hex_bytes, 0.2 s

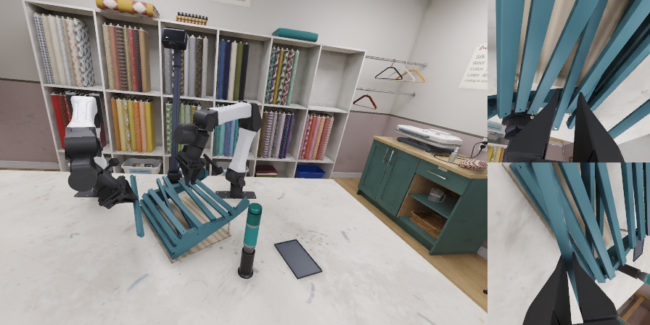R -327 425 637, 58 78 23, 72 -62 30, 10. L -164 408 754, -35 94 1, -61 -22 -76, 24. Camera 556, 4 37 93, 99 -11 0

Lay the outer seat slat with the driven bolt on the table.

800800800800800800FFF7557738878D384397CAD7
